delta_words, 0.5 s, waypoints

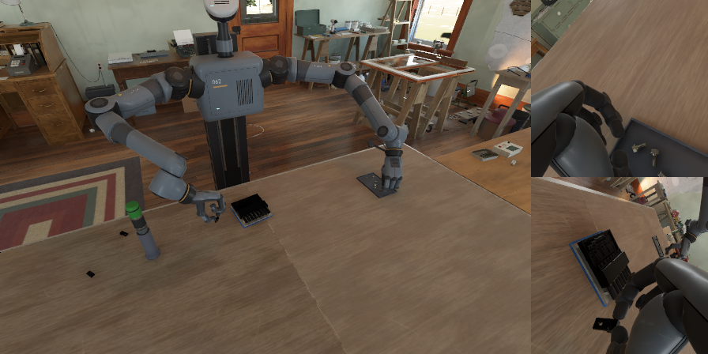R -172 644 623, 30 92 -24, 74 -7 67, 1, tips 17 33 108, 25 55 109, 6 45 63, -14 43 56. L 484 698 837, -1 100 0, 12 0 99, 5, tips 17 -31 108, 25 -61 109, 6 -44 75, -13 -40 67. Base. Camera 722, -1 60 80, 100 2 0

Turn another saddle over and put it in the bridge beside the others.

R right 16 down 5 near 8 tipnear 12 cw 12 tipright 12 close 1t502505498i500496498m500499500r500500500 L right 0 close 1t500500500i500500500m500500500r500500500 B500500500
